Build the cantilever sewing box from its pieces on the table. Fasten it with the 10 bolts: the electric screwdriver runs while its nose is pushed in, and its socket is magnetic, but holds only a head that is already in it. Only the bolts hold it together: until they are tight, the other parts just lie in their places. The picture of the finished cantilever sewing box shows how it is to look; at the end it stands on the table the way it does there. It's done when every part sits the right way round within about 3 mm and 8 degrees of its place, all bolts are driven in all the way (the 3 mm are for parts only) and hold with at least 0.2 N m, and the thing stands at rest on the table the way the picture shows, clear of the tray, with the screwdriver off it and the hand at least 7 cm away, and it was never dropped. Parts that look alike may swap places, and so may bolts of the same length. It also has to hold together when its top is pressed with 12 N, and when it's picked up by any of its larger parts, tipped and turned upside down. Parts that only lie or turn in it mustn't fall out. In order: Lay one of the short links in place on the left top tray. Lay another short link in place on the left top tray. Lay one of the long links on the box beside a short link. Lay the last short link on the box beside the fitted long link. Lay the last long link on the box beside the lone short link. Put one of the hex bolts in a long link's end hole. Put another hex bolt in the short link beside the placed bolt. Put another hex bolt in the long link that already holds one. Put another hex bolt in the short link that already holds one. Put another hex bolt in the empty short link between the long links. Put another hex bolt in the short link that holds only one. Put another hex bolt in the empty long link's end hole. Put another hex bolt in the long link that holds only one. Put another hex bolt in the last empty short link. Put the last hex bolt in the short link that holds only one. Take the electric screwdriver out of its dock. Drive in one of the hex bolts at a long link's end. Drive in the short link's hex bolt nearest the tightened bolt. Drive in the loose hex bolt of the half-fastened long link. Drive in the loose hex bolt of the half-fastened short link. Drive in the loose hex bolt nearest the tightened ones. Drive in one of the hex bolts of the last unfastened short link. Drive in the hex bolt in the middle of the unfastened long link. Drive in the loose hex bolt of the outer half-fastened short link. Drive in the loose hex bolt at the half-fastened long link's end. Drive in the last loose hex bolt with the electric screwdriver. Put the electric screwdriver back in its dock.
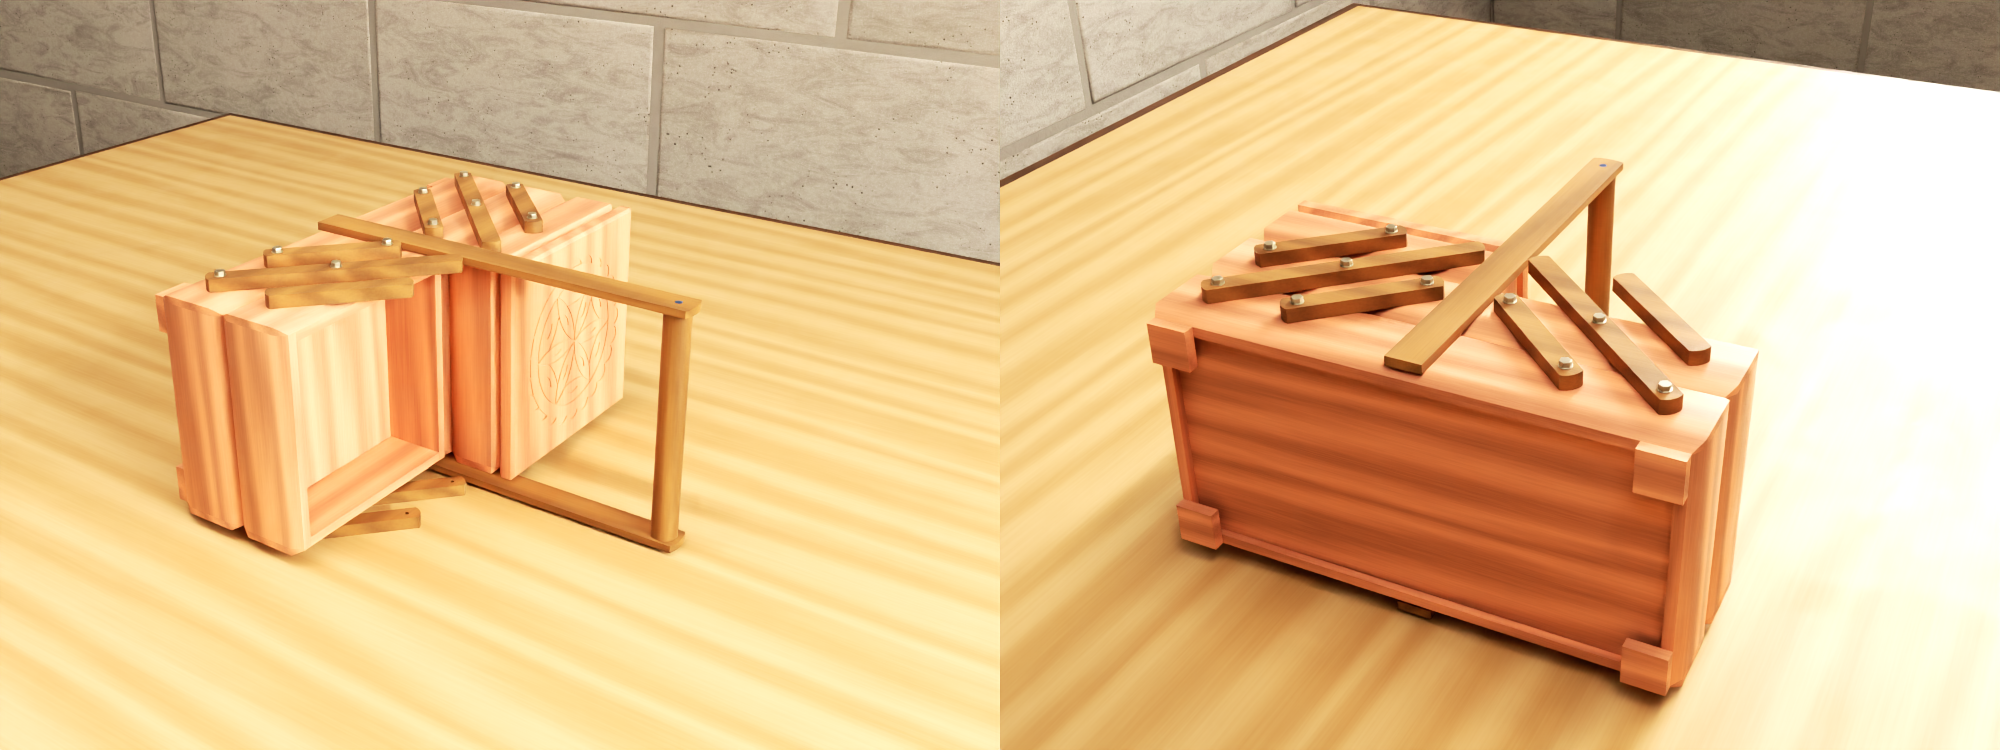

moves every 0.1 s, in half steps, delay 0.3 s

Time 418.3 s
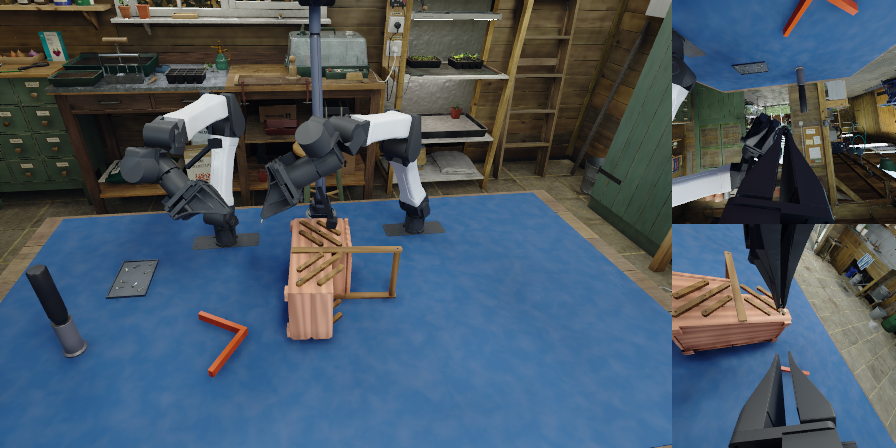C535 R447623433572554456491445417012 L463620430412545487502474403006

R388600494438466583500 L583572475543414471500
R385600499441462586500 L580572481539420474500
R377598506447460588500 L563562486527438482500
R372596511450458591500 L543550487516456490500
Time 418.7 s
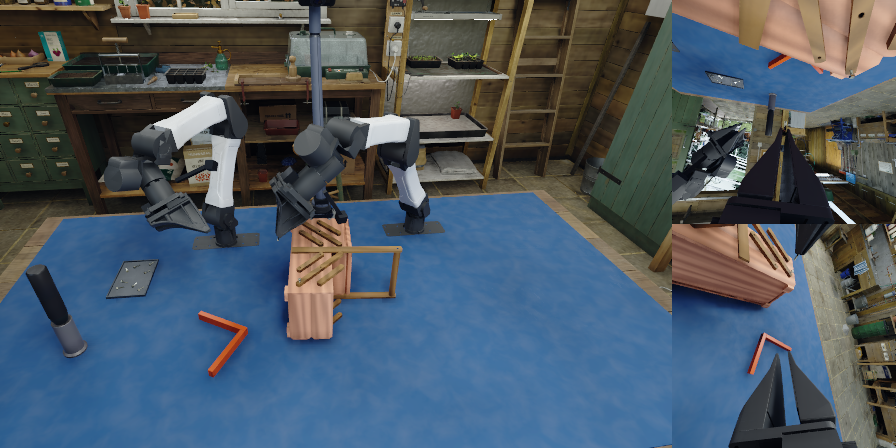C535 R432637432559560446519425437012 L473629424429562467538496408006

R368594517456458594500 L526534492507472495500
R365592520462456595500 L510514491
R360588523468454596500 L502502488
R355584529474452597500 L502502486
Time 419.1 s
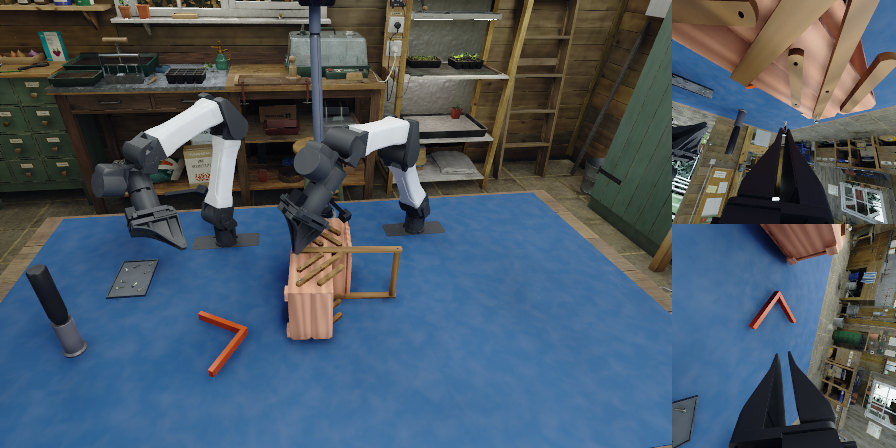C535 R416650434543566439554426459012 L482639423446574460562503422006

R354582537480450598500 L502502486
R355578543486448597500 L502500486
R365576545491448592500
R378572539496452585500
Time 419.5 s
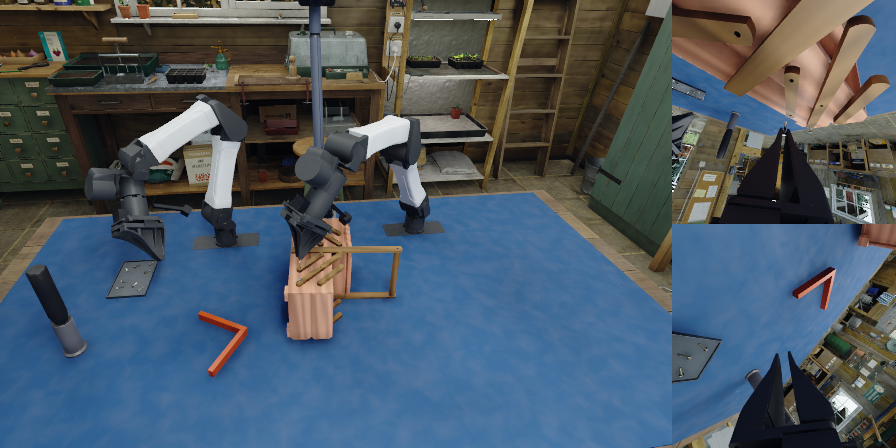C535 R398663438527571435584449479012 L483642423448574458565503424006

R402570526497460568500
R427566512499470553500
R452552498498480536500
R467538490
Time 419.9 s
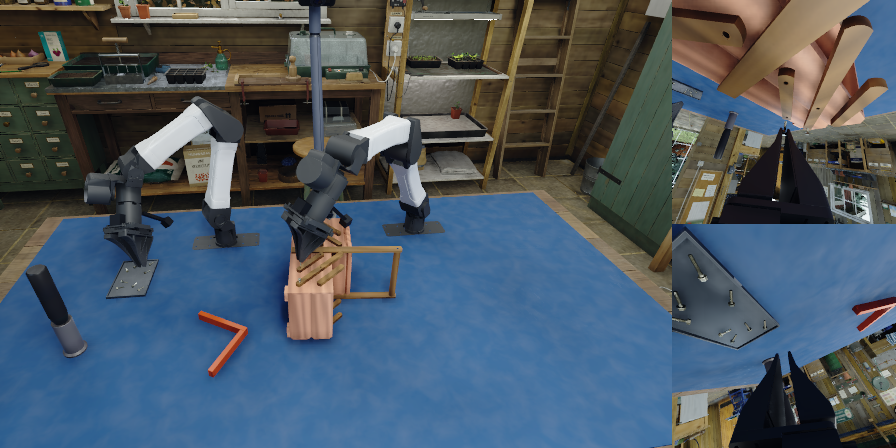C535 R381674445512576436599483499012 L483643422448574457566503425006

R473524490
R477516494
R480512497
R484510499499498506500
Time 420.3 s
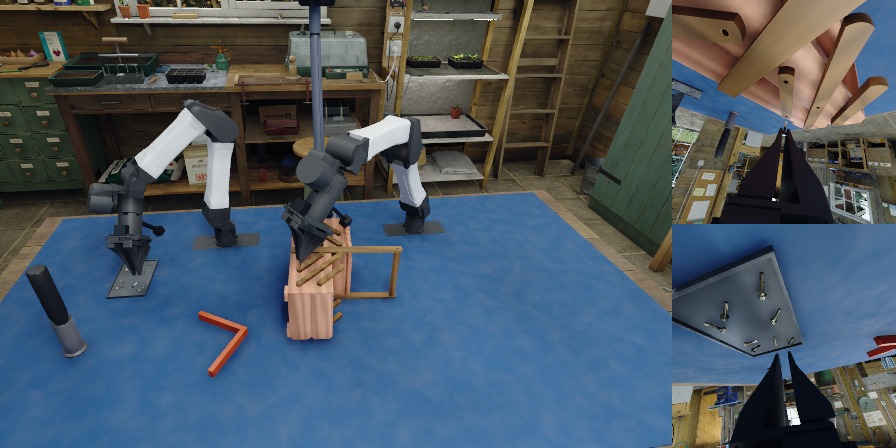C535 R376683446507578438600498509012 L483643422448574457566503425006

hold
hold
hold
hold
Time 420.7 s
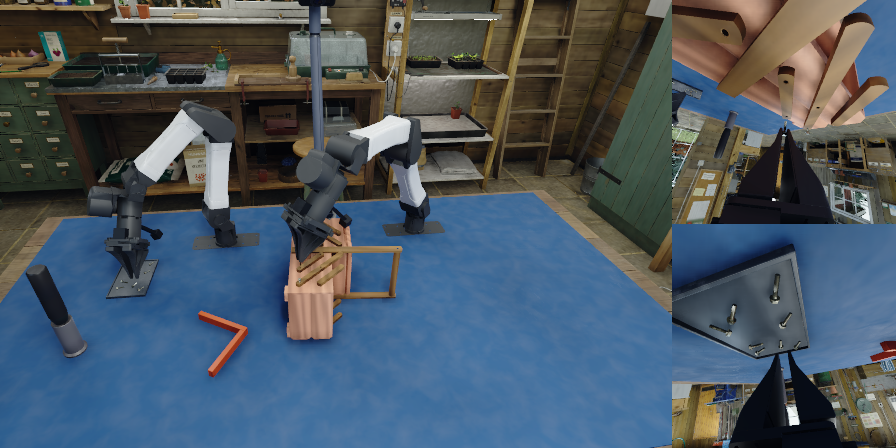C535 R374684446505577437600500509012 L483643422448574457566503425006

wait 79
R496504497
R501514496 L498496498
R501520494 L498498498
R499522494 L498502498
R495518493 L497500495
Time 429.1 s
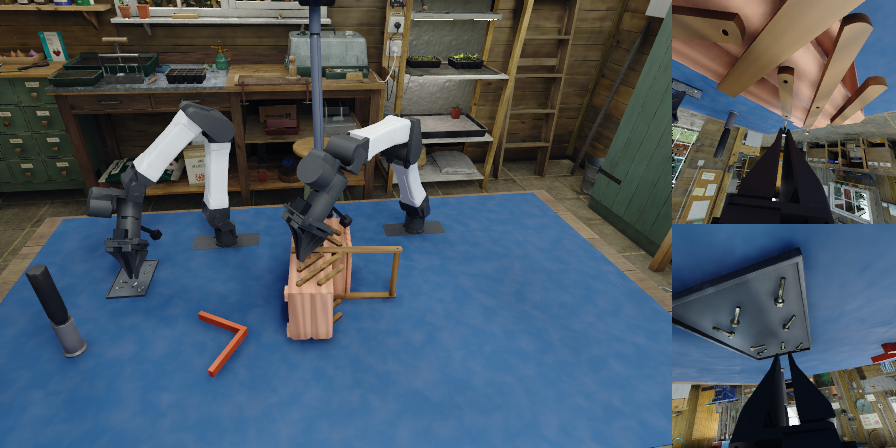C535 R373685446505577437600501509012 L483643422448574457566503425006

L497500495
R493508495 L497498493
L497500493
L497500493
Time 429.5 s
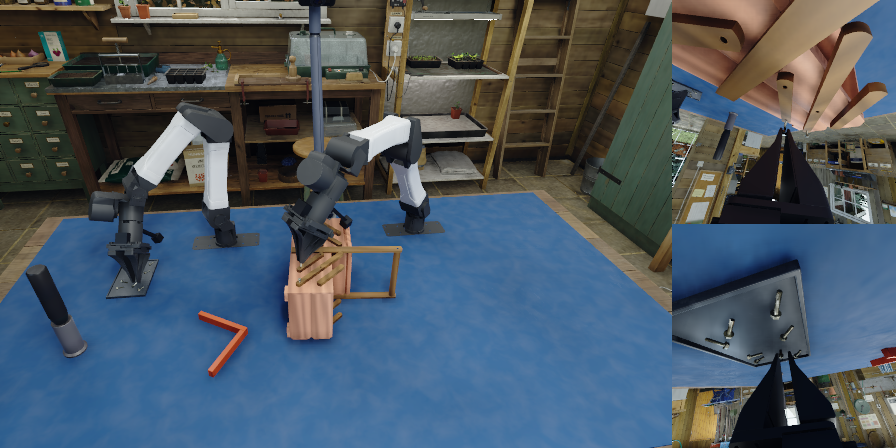C535 R375688446506578437599500511012 L483644422448574457566503425006

L499502496
R496504499500502502488
L499498496
hold
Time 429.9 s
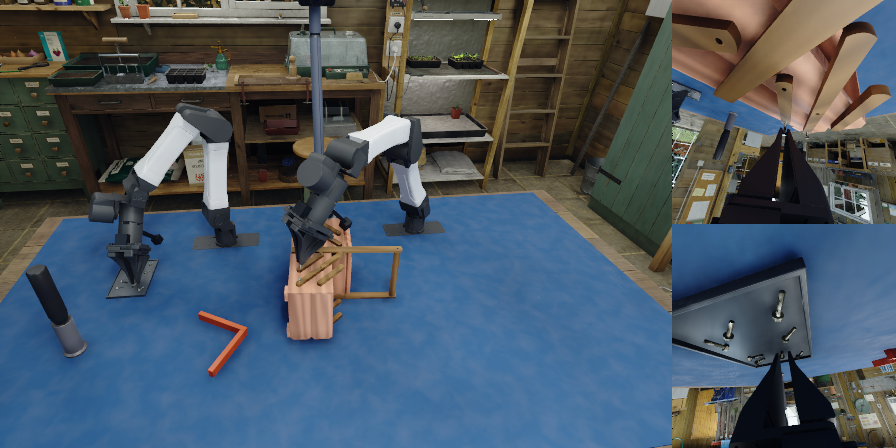C535 R374688445506577437599501510012 L483645421448574457566503425006

hold
hold
hold
hold
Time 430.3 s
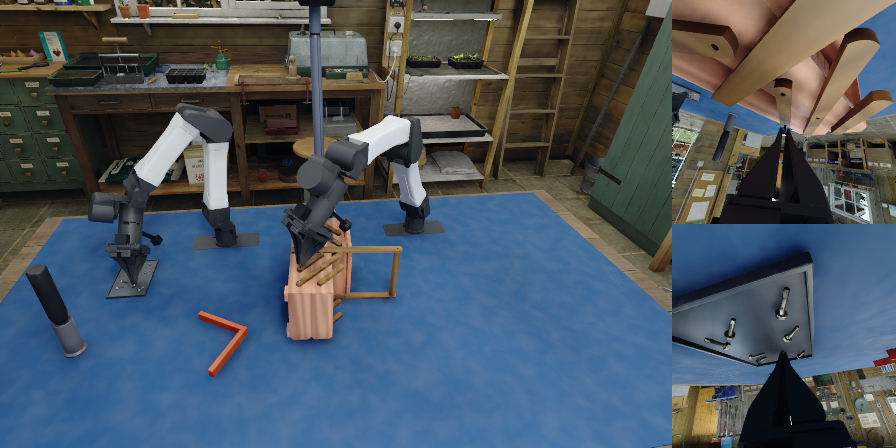C535 R374688445505577436599502510001 L483646421448574457566503425006

hold
hold
hold
hold
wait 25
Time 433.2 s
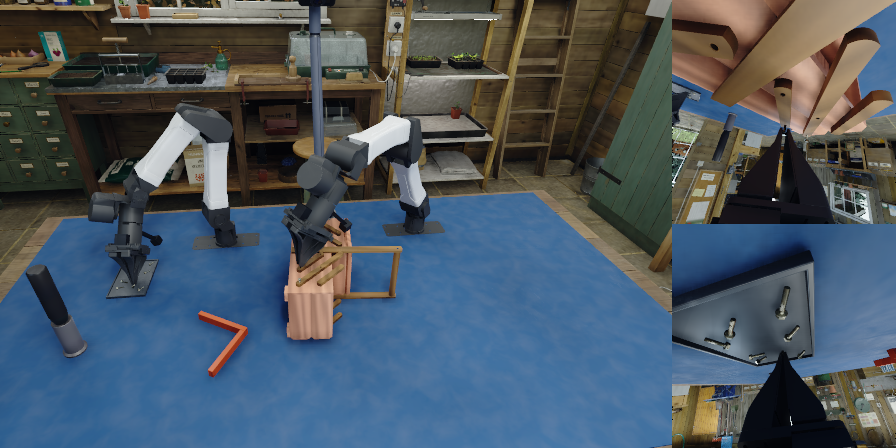C535 R374688444505576436599502510001 L483646421448574457566503425006

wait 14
R501504504
R500490502 L496492497
R500472498502500500500 L496492499
R506446487498498500500 L494494499
R515426472492492501500 L496496499
R531420446484484501500 L496498497
R548420419475472504500 L498498498498498502514
R569424400467464505500 L498496498498498502507
